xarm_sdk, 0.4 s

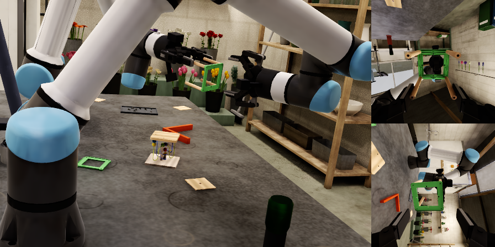R 538 -71 264, -50 86 0, 0 0 100, 85. L 470 17 289, 50 -86 -12, 87 49 7, 72. Camera 67 -1169 439, 30 92 -26, 95 -28 10
right.set_servo_cartesian([538.0, -71.2, 263.8, 90.1, -0.4, -149.8])
right.set_gripper_position(850)
left.set_servo_cartesian([469.7, 17.5, 288.6, 147.2, 82.1, 86.9])
left.set_gripper_position(717)

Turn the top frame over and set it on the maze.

right.set_servo_cartesian([543.8, -79.7, 264.8, 90.0, -0.4, -149.8])
left.set_servo_cartesian([439.5, -10.9, 264.7, 152.9, 52.9, 87.5])
left.set_gripper_position(620)
